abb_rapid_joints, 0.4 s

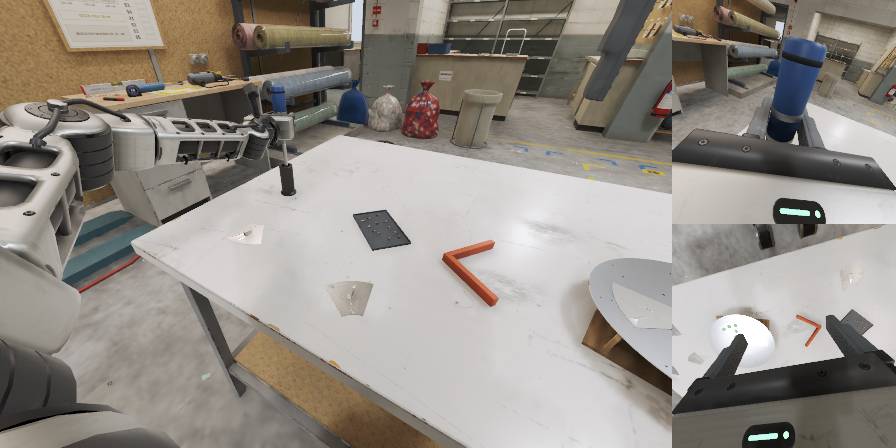R joints 129 17 -85 72 -56 115 -115, 397 -68 367, 0 0 -100, 0 100 0, 110. L joints 105 59 -122 67 -12 -29 -59, 687 551 218, 93 38 -1, 38 -93 1, 34. Torso joints 262. Base. Head 31 35. Camera 116 45 393, 70 42 -57, 51 -86 0
T_ROB_R: MoveAbsJ [129.4,17.3,-84.7,72.2,-56.3,115.5,-115.2], vmax, fine, tool0;
T_ROB_R: g_MoveTo 110.0;
T_ROB_L: MoveAbsJ [104.8,59.2,-122.2,66.7,-12.3,-29.2,-59.2], vmax, fine, tool0;
T_ROB_L: g_MoveTo 34.0;
Set_torso [262.5];
Set_base [0.0,0.0,0.0];
Set_head [30.8,35.0];

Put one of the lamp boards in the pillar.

T_ROB_R: MoveAbsJ [129.4,17.5,-84.7,72.5,-56.3,115.4,-115.1], vmax, fine, tool0;
T_ROB_L: MoveAbsJ [114.1,64.1,-124.2,78.5,-5.3,-29.0,-69.4], vmax, fine, tool0;
T_ROB_L: g_MoveTo 0.0;
